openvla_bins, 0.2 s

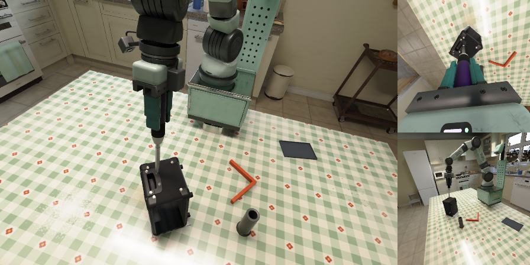R -85 -28 420, -13 83 55, 40 -46 79, 30. Camera 651, 9 -71 -70

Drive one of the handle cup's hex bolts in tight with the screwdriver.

127 129 129 128 128 128 0
